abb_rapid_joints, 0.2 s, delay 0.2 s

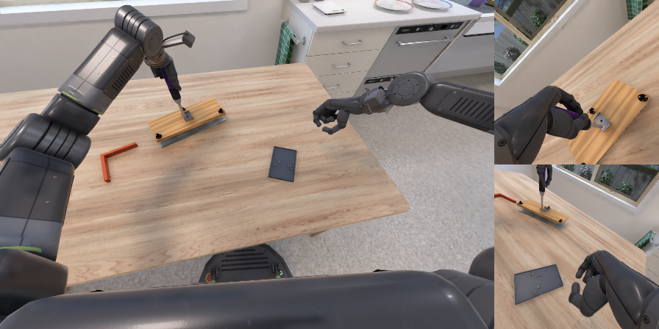R joints 112 70 -116 104 112 -41 -2, 481 -271 155, -13 28 -95, 87 49 2, 2, tips 17 35 106, 18 59 107, 6 43 74, -10 40 66, -22 39 60. L joints 82 28 -58 71 43 -85 44, 670 218 199, -3 3 -100, -98 -21 3, 3, tips 30 -41 120, 23 -57 124, 7 -61 124, -11 -43 56, -22 -42 51. Torso joints 242. Base. Head -3 53. Camera 107 -7 555, 53 -3 -85, -6 -100 0
T_ROB_R: MoveAbsJ [112.3,70.5,-115.8,103.8,112.5,-41.0,-1.5], vmax, fine, tool0;
T_ROB_R: g_MoveTo 1.6;
T_ROB_R: Set_thumb [17.5,34.5,106.4];
T_ROB_R: Set_index [18.3,59.0,107.4];
T_ROB_R: Set_middle [6.1,43.3,74.3];
T_ROB_R: Set_ring [-9.6,40.4,66.4];
T_ROB_R: Set_little [-21.6,39.4,59.9];
T_ROB_L: MoveAbsJ [82.2,28.0,-58.4,70.8,43.3,-85.5,43.9], vmax, fine, tool0;
T_ROB_L: g_MoveTo 3.4;
T_ROB_L: Set_thumb [30.0,-40.9,120.4];
T_ROB_L: Set_index [22.8,-57.2,124.0];
T_ROB_L: Set_middle [6.7,-61.5,124.3];
T_ROB_L: Set_ring [-11.3,-42.7,55.9];
T_ROB_L: Set_little [-22.0,-41.8,51.1];
Set_torso [241.6];
Set_base [0.0,0.0,0.0];
Set_head [-3.4,52.8];

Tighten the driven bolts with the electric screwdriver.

T_ROB_R: MoveAbsJ [112.4,70.4,-115.8,103.8,112.4,-41.1,-1.3], vmax, fine, tool0;
T_ROB_R: g_MoveTo 1.2;
T_ROB_R: Set_thumb [17.5,34.6,106.4];
T_ROB_R: Set_index [18.1,59.1,107.3];
T_ROB_R: Set_middle [6.1,43.2,74.3];
T_ROB_R: Set_ring [-9.7,40.2,65.7];
T_ROB_R: Set_little [-21.5,39.4,59.5];
T_ROB_L: MoveAbsJ [79.7,26.3,-54.3,69.8,40.0,-88.2,41.2], vmax, fine, tool0;
T_ROB_L: g_MoveTo 0.0;
T_ROB_L: Set_thumb [19.5,-58.6,113.0];
T_ROB_L: Set_index [20.9,-46.5,120.1];
T_ROB_L: Set_middle [5.5,-47.4,118.5];
T_ROB_L: Set_ring [-10.0,-42.8,55.8];
T_ROB_L: Set_little [-21.2,-41.4,51.6];
